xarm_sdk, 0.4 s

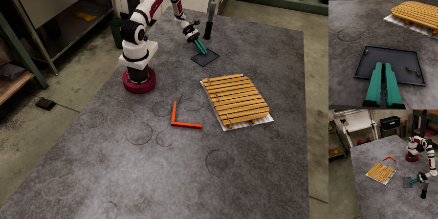R 249 356 17, 77 -34 -53, -41 -91 0, 7. Camera 403 -648 745, -23 56 -79, 93 38 0
arm.set_servo_cartesian([248.9, 356.5, 16.6, -179.9, -57.9, -24.0])
arm.set_gripper_position(70)

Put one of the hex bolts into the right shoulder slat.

arm.set_servo_cartesian([248.8, 356.3, 16.6, -179.7, -57.9, -24.1])
arm.set_gripper_position(38)
